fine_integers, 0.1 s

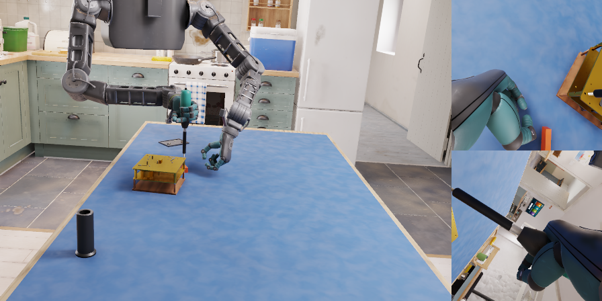R 591 -70 231, 73 -68 -8, 68 73 -2, 0, tips 16 32 123, 19 40 121, 6 42 77, -10 38 74. L 508 64 45, -43 -69 -58, -73 -11 68, 4, tips 17 -33 106, 18 -61 108, 7 -43 74, -10 -40 66. Base. Camera 1958 -631 567, -84 46 -28, 46 89 6
59115,-7014,23125,6076,15735,-5824,0,1614,3211,12307,1866,3962,12132,615,4174,7688,-956,3773,7407,50785,6441,4529,18306,-11903,236,431,1737,-3301,10602,1794,-6129,10762,659,-4335,7395,-1012,-4046,6600,0,0,0

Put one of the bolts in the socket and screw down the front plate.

59231,-6935,22967,6051,15803,-5862,0,2813,6980,10322,2488,1366,10280,645,4241,7194,-977,4034,6613,50813,6436,4545,18307,-11907,241,423,1742,-3281,10606,1795,-6088,10751,656,-4325,7393,-1011,-4057,6616,-6,0,1
